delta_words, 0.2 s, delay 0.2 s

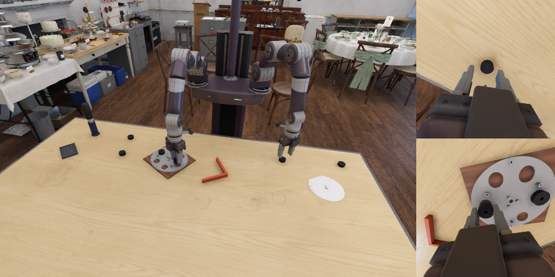R -147 729 813, -1 100 -1, -73 0 68, 35. L 417 731 863, 0 100 0, -96 0 -29, 52. Base. Camera 782, 1 59 80, 100 -2 0

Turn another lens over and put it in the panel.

R right 1 down 16 away 2 tipnear 4 cw 2 close 8 L right 0 B500500500
